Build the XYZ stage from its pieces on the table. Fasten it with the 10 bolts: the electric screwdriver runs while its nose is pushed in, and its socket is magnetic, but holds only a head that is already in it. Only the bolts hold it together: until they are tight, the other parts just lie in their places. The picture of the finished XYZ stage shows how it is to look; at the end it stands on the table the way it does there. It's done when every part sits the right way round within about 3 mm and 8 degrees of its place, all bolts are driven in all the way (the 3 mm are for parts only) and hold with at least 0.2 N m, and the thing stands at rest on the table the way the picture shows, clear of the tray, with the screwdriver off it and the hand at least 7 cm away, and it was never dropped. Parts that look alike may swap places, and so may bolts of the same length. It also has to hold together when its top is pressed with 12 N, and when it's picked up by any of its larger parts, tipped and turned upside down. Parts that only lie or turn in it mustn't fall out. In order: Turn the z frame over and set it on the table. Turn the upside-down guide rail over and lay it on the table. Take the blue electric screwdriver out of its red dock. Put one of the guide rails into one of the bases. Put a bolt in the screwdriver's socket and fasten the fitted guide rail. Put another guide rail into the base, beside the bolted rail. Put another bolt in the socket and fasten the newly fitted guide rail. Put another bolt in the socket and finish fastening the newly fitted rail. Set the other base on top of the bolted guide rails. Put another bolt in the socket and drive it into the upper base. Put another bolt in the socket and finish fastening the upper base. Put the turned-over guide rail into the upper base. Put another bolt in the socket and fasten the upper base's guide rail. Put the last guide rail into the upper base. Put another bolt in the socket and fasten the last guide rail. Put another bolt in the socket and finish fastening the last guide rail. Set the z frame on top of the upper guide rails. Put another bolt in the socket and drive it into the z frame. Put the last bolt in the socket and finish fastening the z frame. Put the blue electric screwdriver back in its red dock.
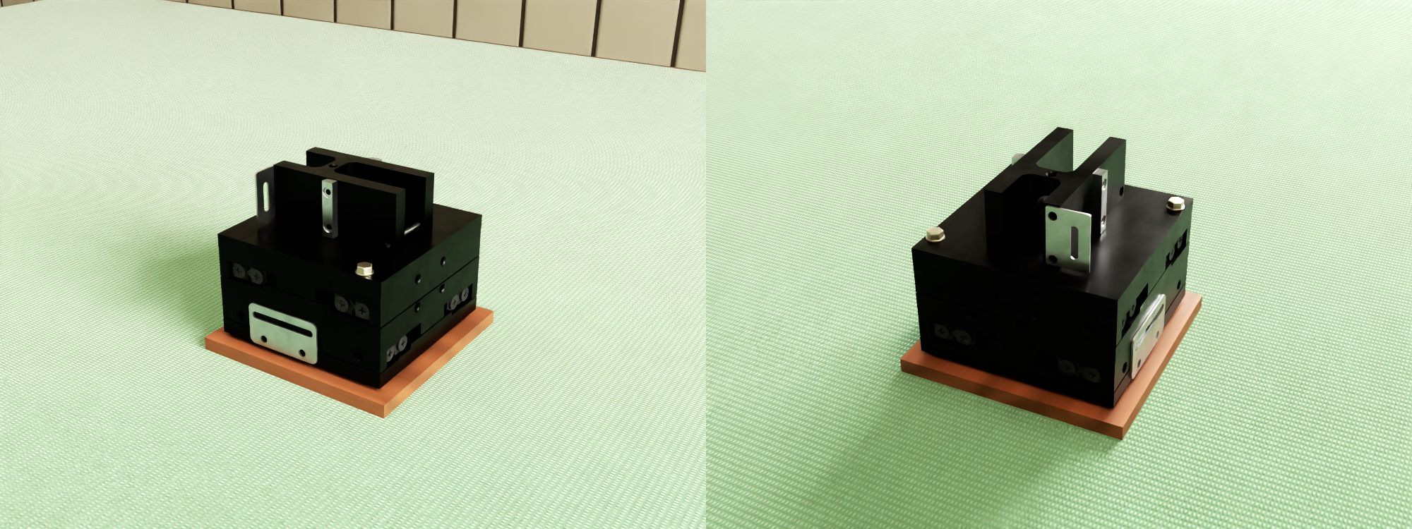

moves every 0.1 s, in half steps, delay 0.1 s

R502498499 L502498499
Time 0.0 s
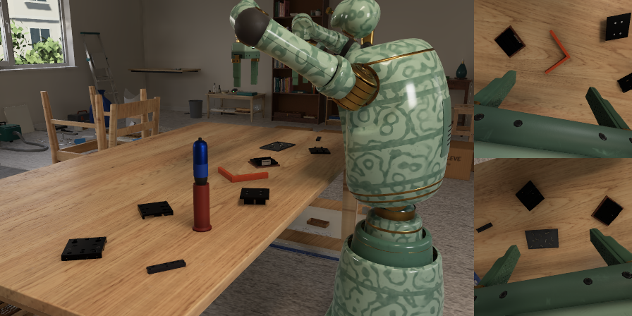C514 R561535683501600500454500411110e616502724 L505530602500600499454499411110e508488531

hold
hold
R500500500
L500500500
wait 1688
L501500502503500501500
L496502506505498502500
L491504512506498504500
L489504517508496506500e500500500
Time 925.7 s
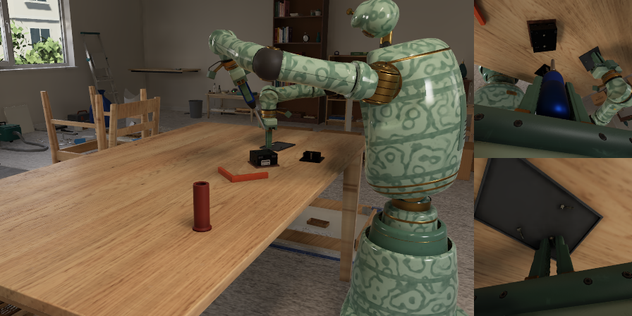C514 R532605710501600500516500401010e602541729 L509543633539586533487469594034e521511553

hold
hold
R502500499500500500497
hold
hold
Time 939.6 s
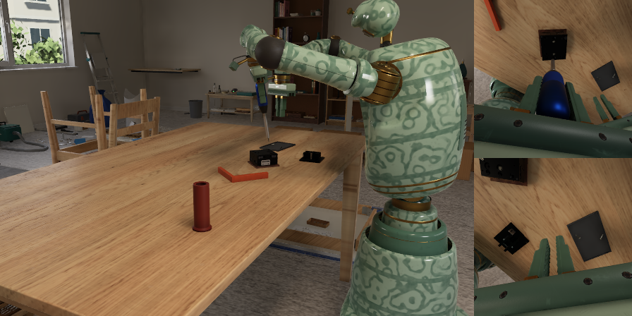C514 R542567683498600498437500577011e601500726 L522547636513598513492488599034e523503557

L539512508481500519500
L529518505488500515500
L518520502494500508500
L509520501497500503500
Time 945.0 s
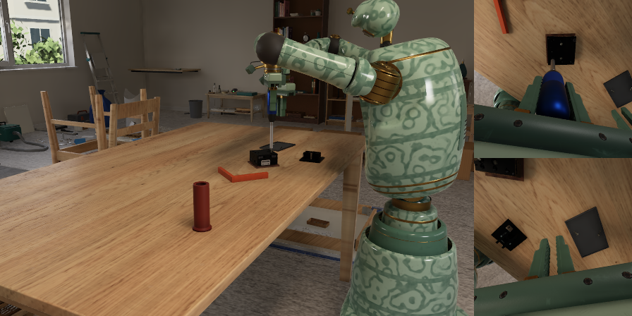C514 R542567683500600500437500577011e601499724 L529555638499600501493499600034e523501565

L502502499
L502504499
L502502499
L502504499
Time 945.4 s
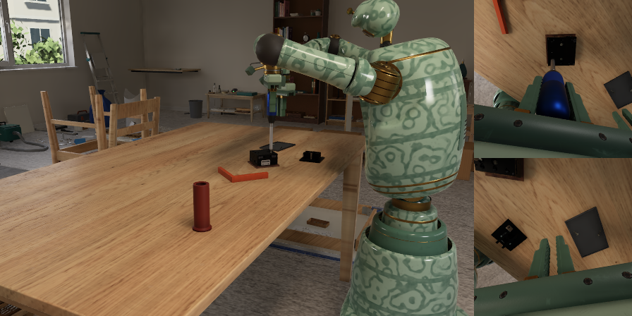C514 R542567683500600500437500577011e601499724 L529556638499600501493499600034e523501565

L502504499
L502504499
L502504499
L502504499
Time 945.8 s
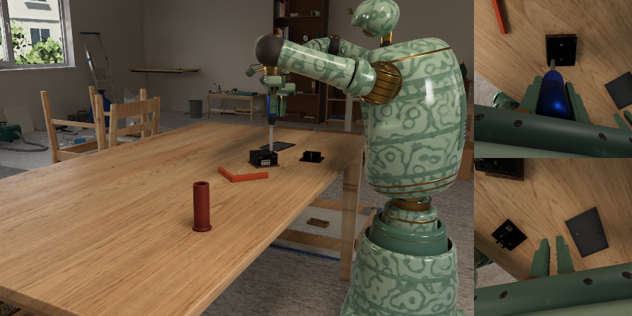C514 R542567683500600500437500577011e601499724 L529557638499600501493499600034e523502565

L502504499
L502504499
L502504499
L500502500
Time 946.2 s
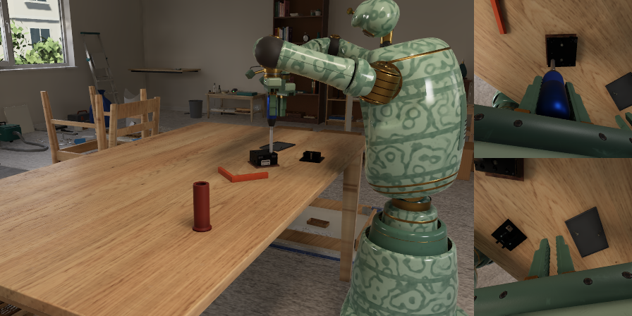C514 R542567683500600500437500577011e601499724 L529559638499600501493499600034e523503565

L499502498
L502496499
hold
hold
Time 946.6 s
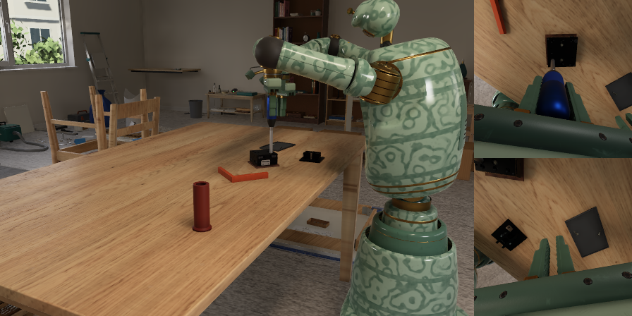C514 R542567683500600500437500577011e601499724 L529559638500600501493499600034e523504565

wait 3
L502500499
L502504499
L499510498
L499514498
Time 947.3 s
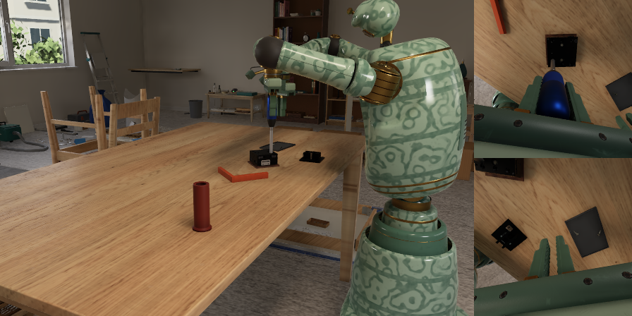C514 R542567683500600500437500577011e601499724 L530559638499600501493499600034e523503565

L500512500
L500510500
L500512500
L499514498
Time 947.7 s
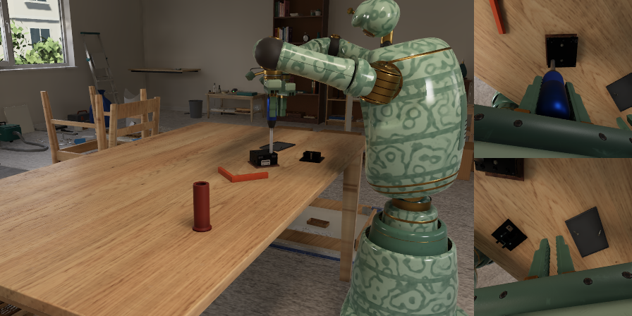C514 R542567683500600500437500577011e601499724 L529560638499600501493499600034e522504565

hold
L499516498
hold
hold
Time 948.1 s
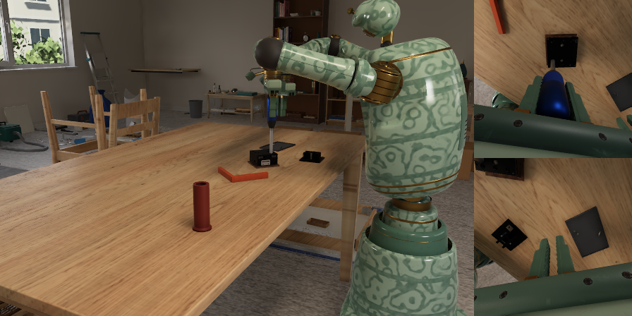C514 R543567683500600500437500577011e601499724 L529560638499600501493499600034e522504565

hold
L500516500
hold
hold
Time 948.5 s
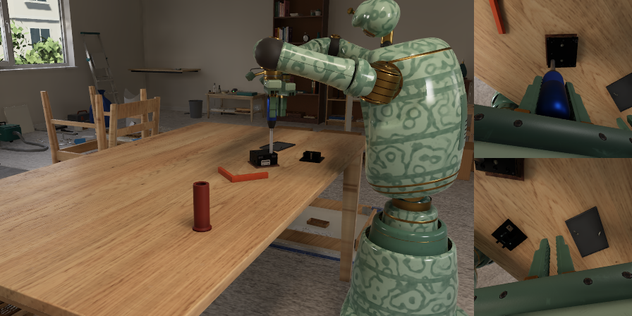C514 R543567683500600500437500577011e601499724 L529560638499600501493499600034e522504565

L499516498
hold
hold
L500516500
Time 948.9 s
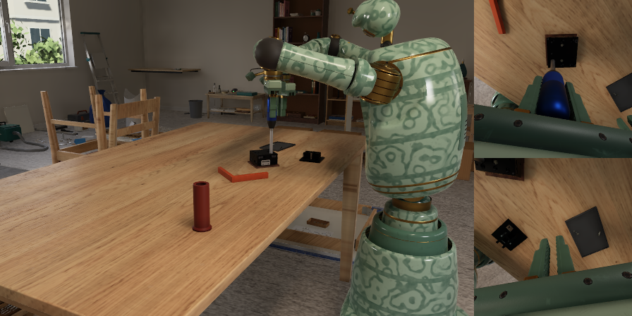C514 R543567683500600500437500577011e601499724 L530561638499600501493499600034e522504565

hold
L499516498
L499516498
hold
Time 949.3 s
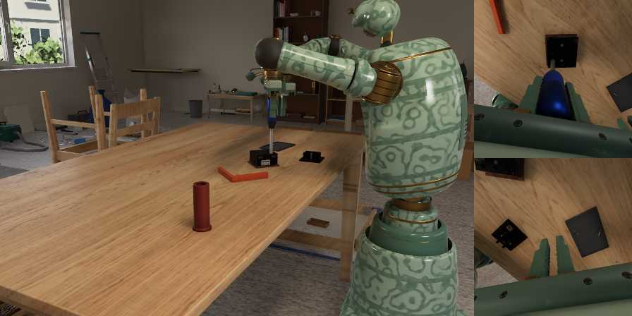C514 R543567683500600500437500577011e601499724 L530561638499600501493499600034e522504566

hold
L500518500
hold
L499516498
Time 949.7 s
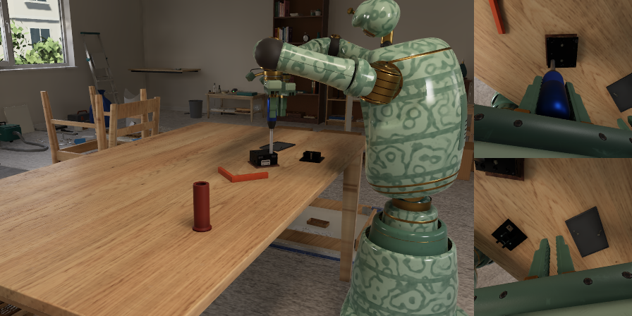C514 R543567683500600500437500577011e601499724 L530561638499600501493499600034e522505565

hold
hold
L500516500
hold
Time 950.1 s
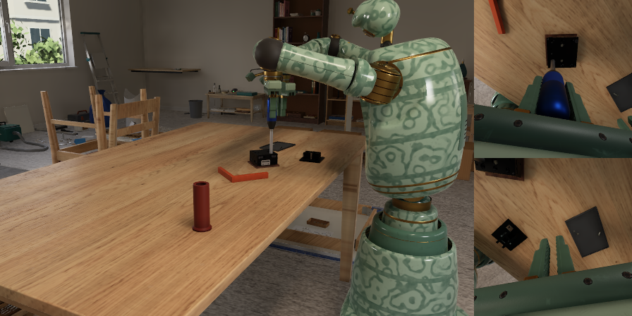C514 R543567683500600500437500577011e601499724 L530561638499600501493499600034e522505565

hold
L499518498
hold
L499516498
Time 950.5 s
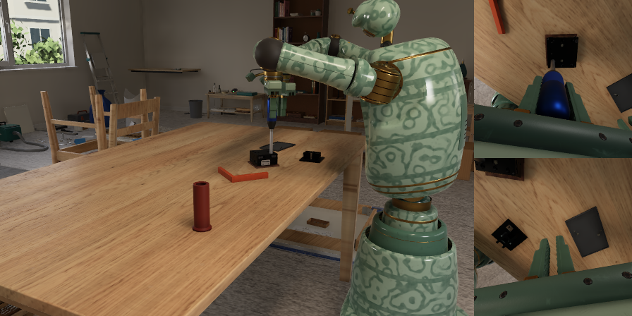C514 R543567683500600500437500577011e601499724 L530561638499600501493499600034e522505566

hold
hold
L500518500
hold
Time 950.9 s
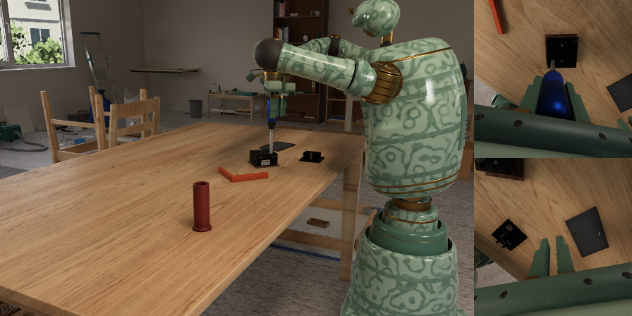C514 R543567683500600500437500577011e601499724 L530561638499600501493499600034e522505565

hold
L499516498
hold
L499516498
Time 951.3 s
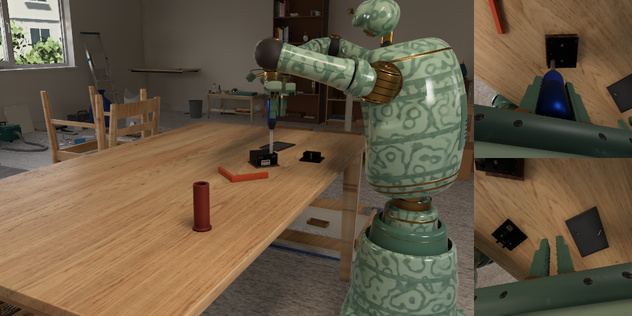C514 R543567683500600500437500577011e601499724 L530561638499600501493499600034e522505566

hold
L500518500
hold
hold
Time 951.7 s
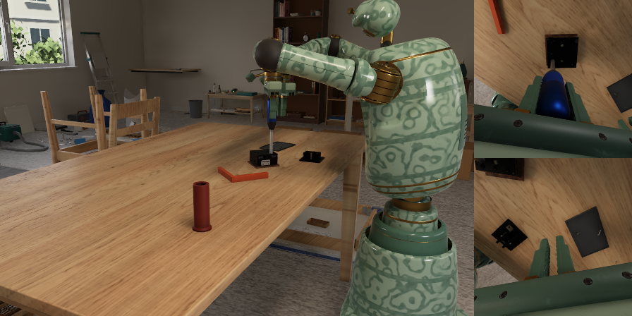C514 R543567683500600500437500577011e601499724 L530562638499600501493499600034e522505566

hold
hold
hold
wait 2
Le493530498
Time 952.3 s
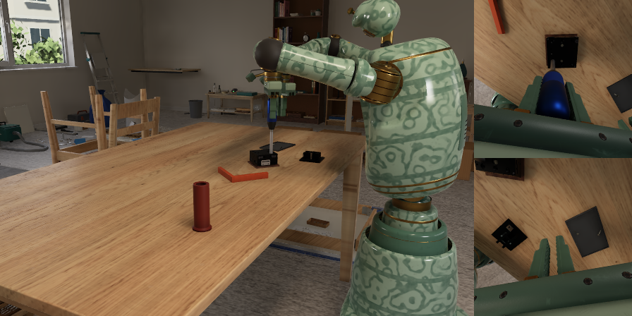C514 R543567683500600500437500577011e601499724 L530562638499600501493499600034e522505566

hold
hold
hold
hold
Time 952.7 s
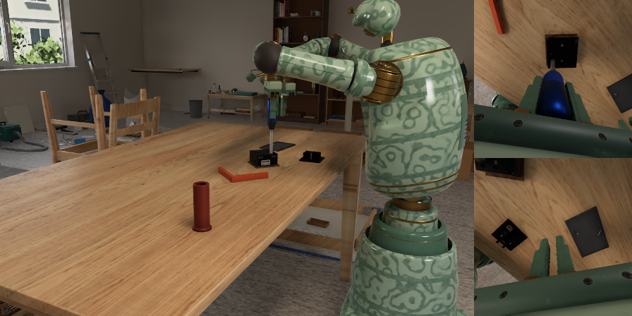C514 R543567683500600500437500577011e601499724 L530562638499600501493499600034e522507566

hold
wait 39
R500500500500500500504
R506504494500508500500 L499516498
R512508487500516500509 L499514498
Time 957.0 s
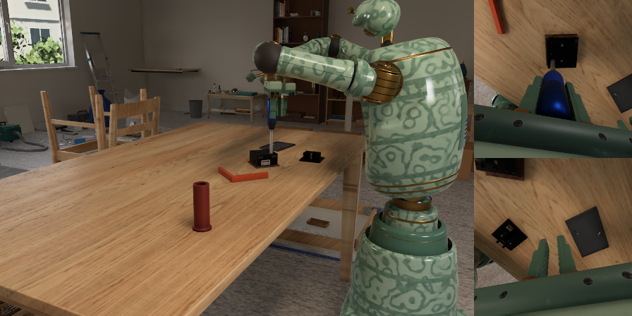C514 R543567683500600500437500578015e601499724 L530562638499600501493499600034e522507566

R527516476500532500500 L500508500
R542524464500546500513 L500500500
R556532453500562500500 L500488500
R565534445500572500513 L499476498
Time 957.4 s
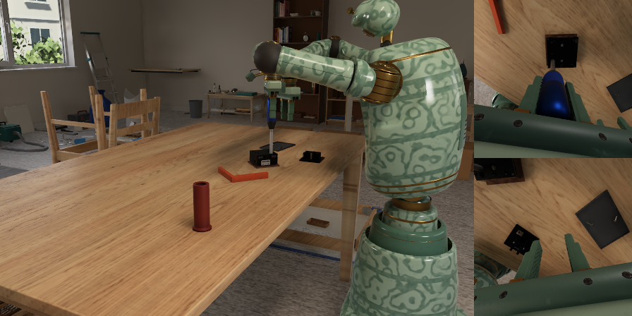C514 R549571677500600500460499592037e601500725 L529561638499600501493499600034e522507566

R572536441499578498500 L498464494
R573536442499580498509 L496454489
R566532447500572500500 L489452476
R556526455500560500503 L482456462
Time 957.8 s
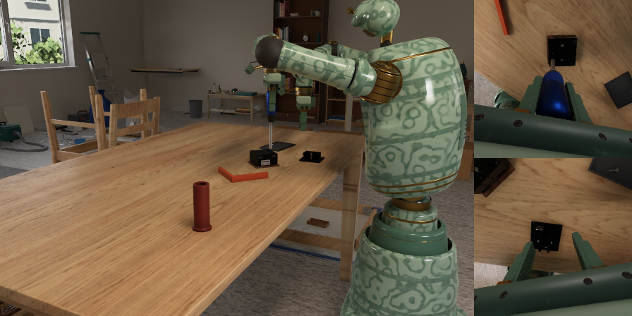C514 R564578666500600501514499599059e600505726 L529554636499600501493499600034e523503564

R541518465498544501500 L473460442
R526512478497528499500 L466466427
R513506489499514498500 L460470417
L456470412
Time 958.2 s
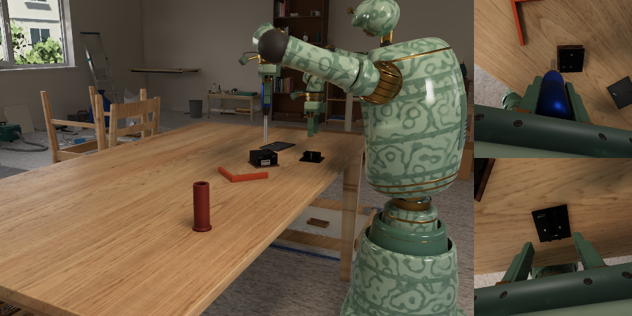C514 R571582660500600500541500591062e597510725 L522546623499600501493499600034e524499553

L456470412498500501500
R502500499500500500500 L456470412
L457470413
L457470413
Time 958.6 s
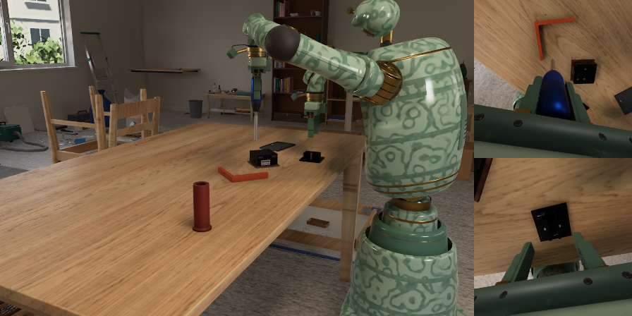C514 R572582659501600501542499591062e597510725 L513540605499600501493499600034e528498537

L457472413
L457474413
L457474413
L456472416
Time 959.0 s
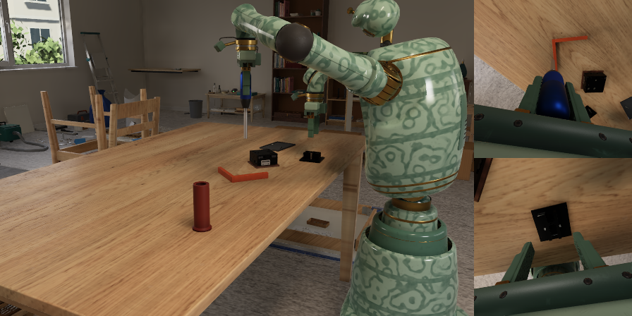C514 R572582659501600501542499591062e597510725 L504535587499600500493500600034e534497525

L461474427
L467476437
L475482454498500501500
L486488471
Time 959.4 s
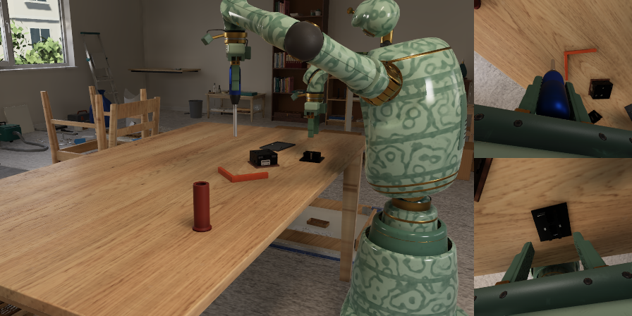C514 R572582659501600501542499591062e597510725 L496530572499600500493500600034e539497518

L493492486
hold
hold
hold
hold
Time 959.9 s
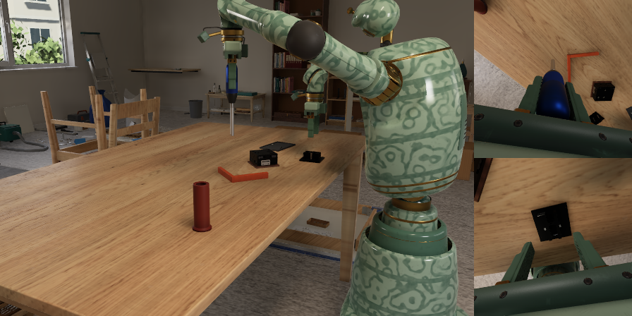C514 R572582659501600501542499591062e597510725 L494529570499600500493500600034e539496517

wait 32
R503498501500500500503
R501504502
R500516500500500500493
R500532500
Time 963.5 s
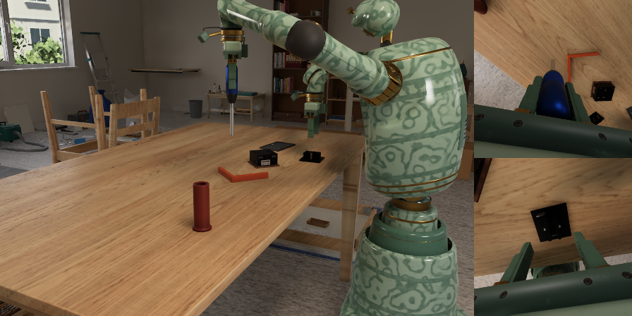C514 R571583660501600501542499591065e597511725 L495529570499600500493500600034e539496517

R500546500501500502491
R502554499
R502556499
R502550499
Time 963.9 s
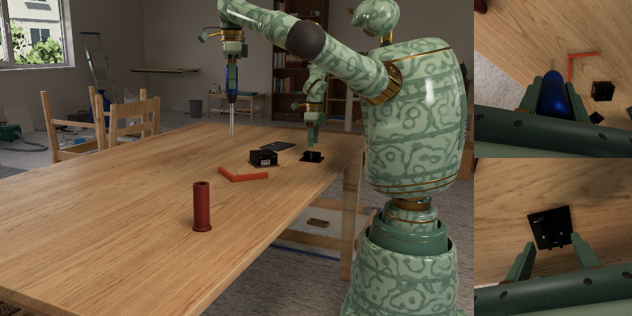C514 R571593659500600501542499591056e595516724 L494529570499600500493500600034e539496517

R502540499
R502530499
R500524500500502500500
R500518500
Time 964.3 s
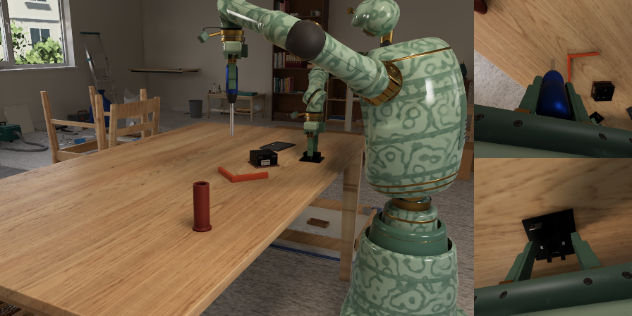C514 R571601659500600501542499591056e594522724 L494529570499600500493500600034e539496517

R502510499
hold
R502500499
R500500500500500500460
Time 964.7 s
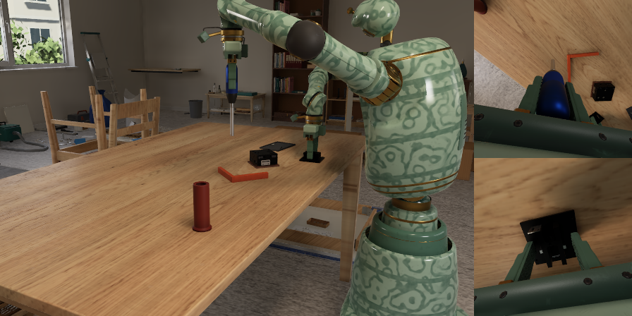C514 R571603659500600501543499590056e593524723 L494529570499600500493500600034e539496517

R500500500500500500460
R502498499500500500460
R502498499500500500490
R502498499500500500490
R500498500500500500490
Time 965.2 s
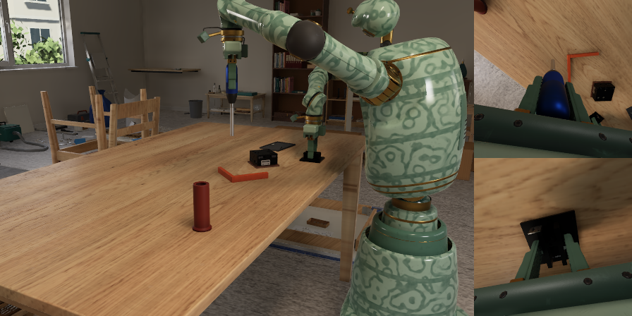C514 R571603659501600501543499590035e593524723 L494529570499600500493500600034e539496517

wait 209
R502494499
R502486499
R502474499
R500458500e503468503
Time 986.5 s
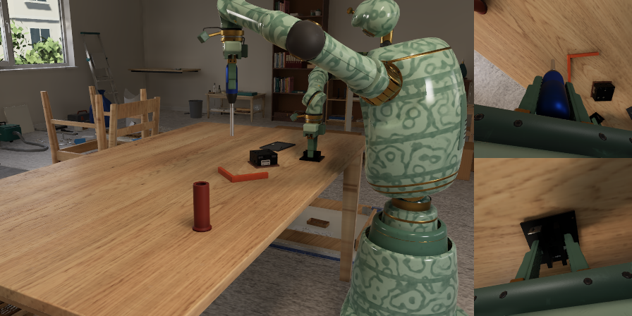C514 R571602659501600501543499590035e593523723 L494529570499600500493500600034e539496517

R497442499500498500500
R492436496500494500500
R478440491500488500500
R459452485500480500500
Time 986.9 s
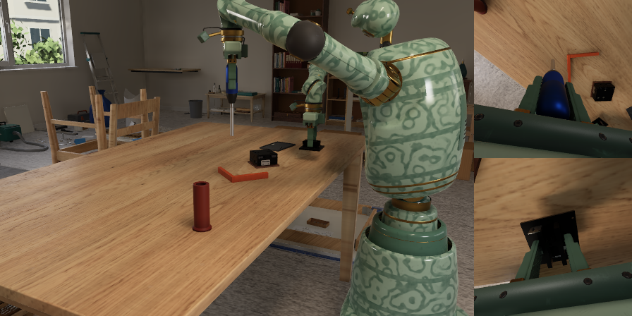C514 R570590659500600501540499592035e594516724 L494529570499600500493500600034e539496517

R433464477500472500500
R416476472500464500500
R408480469499460503500
R403482466499456503500
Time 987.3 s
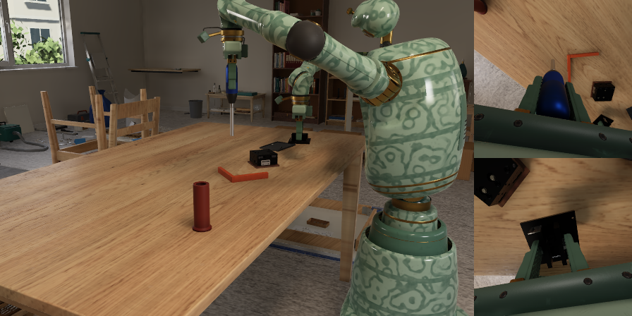C514 R555584654501600501519499598035e589511716 L494529570499600500493500600034e539496517

R403484466499456503500
R404486468501456502500
R409490471501460504500
R419496474499464504500
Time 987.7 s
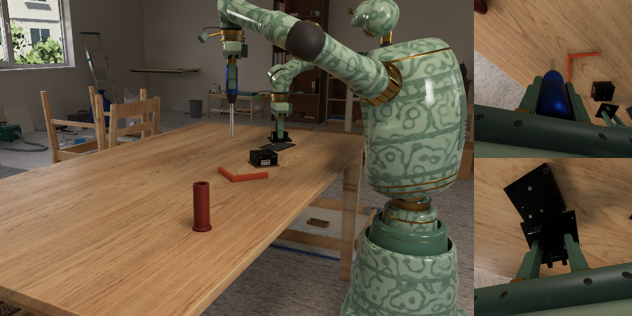C514 R535581647501600501487500599035e581510703 L494529570499600500493500600034e539496517

R438504481499472503500
R457514487501480502500
R476524493501488502500
R492530496
